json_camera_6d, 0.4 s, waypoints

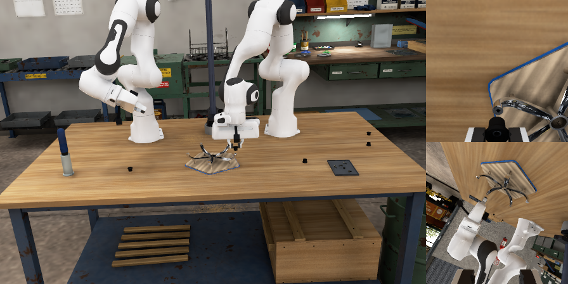R -299 -138 1729, 89 43 17, -24 11 96, 42. L 97 14 1742, 4 93 36, -100 4 0, 21. Camera 1493, -4 -93 -36
{"right": {"position": [-0.299, -0.138, 1.729], "rotation": [-0.393, 0.898, -0.199, -0.239, 0.109, 0.965], "gripper": 0.042}, "left": {"position": [0.097, 0.014, 1.742], "rotation": [0.011, 0.358, -0.934, -0.999, 0.039, 0.003], "gripper": 0.021}}

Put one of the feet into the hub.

{"right": {"position": [-0.299, -0.138, 1.729], "rotation": [-0.389, 0.899, -0.200, -0.242, 0.110, 0.964], "gripper": 0.042}, "left": {"position": [0.097, 0.030, 1.746], "rotation": [0.011, 0.358, -0.934, -0.999, 0.039, 0.003], "gripper": 0.000}}
